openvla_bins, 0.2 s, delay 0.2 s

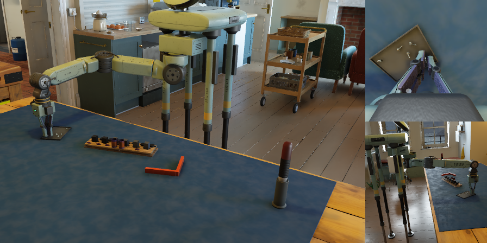R -630 51 1664, -2 93 37, -57 29 -77, 6. Base. Camera 707, 2 -93 -37

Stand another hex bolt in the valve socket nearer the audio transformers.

150 121 113 128 124 127 8 128 128 128
